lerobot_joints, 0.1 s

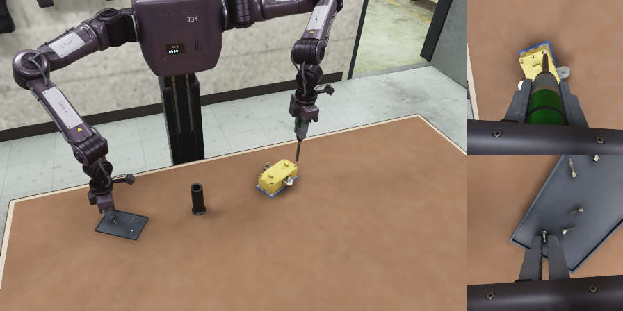R joints 86 57 -122 90 -57 -6 -152, 451 -364 778, 0 -7 -100, 100 9 0, 7. L joints 117 59 -124 106 -74 11 45, 462 304 971, 0 -3 -100, 100 0 0, 29. Torso joints 752. Base. Camera 1359 -214 1736, -72 23 -65, 31 95 -1
{"right_j1.pos": 85.6, "right_j2.pos": 56.7, "right_j3.pos": -121.6, "right_j4.pos": 89.8, "right_j5.pos": -56.5, "right_j6.pos": -5.9, "right_j7.pos": -152.0, "right_grip.pos": 6, "left_j1.pos": 117.1, "left_j2.pos": 58.7, "left_j3.pos": -124.2, "left_j4.pos": 106.2, "left_j5.pos": -74.4, "left_j6.pos": 11.0, "left_j7.pos": 45.0, "left_grip.pos": 27, "t1.pos": 752.4, "forward.pos": 0.0, "left.pos": 0.0, "turn_left.pos": 0.0}

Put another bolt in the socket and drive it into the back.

{"right_j1.pos": 85.0, "right_j2.pos": 56.3, "right_j3.pos": -121.7, "right_j4.pos": 89.1, "right_j5.pos": -55.9, "right_j6.pos": -5.9, "right_j7.pos": -152.1, "right_grip.pos": 8, "left_j1.pos": 117.2, "left_j2.pos": 58.7, "left_j3.pos": -124.1, "left_j4.pos": 106.2, "left_j5.pos": -74.4, "left_j6.pos": 11.1, "left_j7.pos": 45.0, "left_grip.pos": 0, "t1.pos": 752.5, "forward.pos": 0.0, "left.pos": 0.1, "turn_left.pos": 0.0}
